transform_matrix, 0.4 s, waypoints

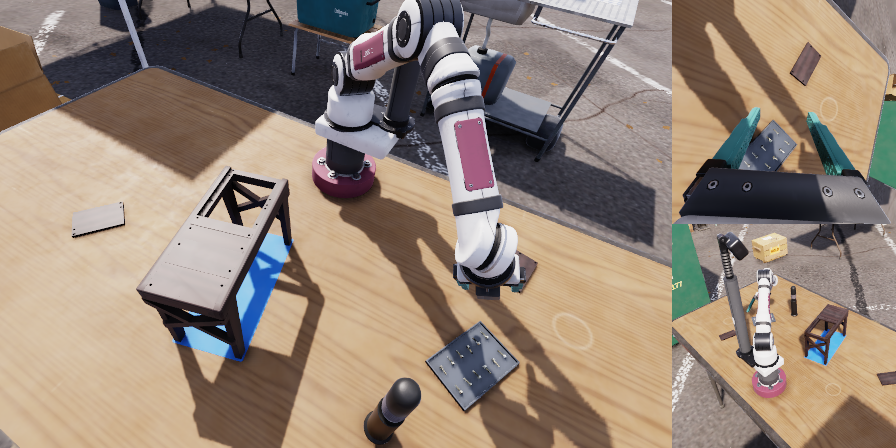R 226 409 113, -48 26 -84, -21 89 40, 69. Camera 645 293 619, -59 -28 -76, -49 87 7
matrix: -0.852 -0.206 -0.481 0.226 -0.364 0.894 0.262 0.409 0.376 0.398 -0.837 0.113; gripper: 0.069

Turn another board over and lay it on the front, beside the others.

matrix: -0.778 0.097 -0.621 0.125 -0.035 0.980 0.197 0.461 0.628 0.175 -0.758 0.074
